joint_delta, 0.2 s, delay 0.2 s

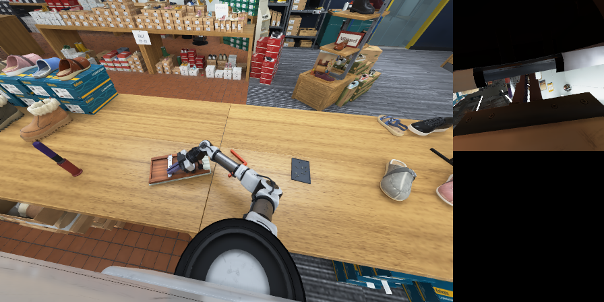R joints 28 51 -88 84 -63 66 -84, 614 362 50, -49 78 -38, -84 -54 -3, 6. Torso joints 678. Base. Head 9 50. Camera 246 12 706, 64 10 -77, 16 -99 0

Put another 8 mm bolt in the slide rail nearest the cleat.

R499497498498499499497494 B500500500
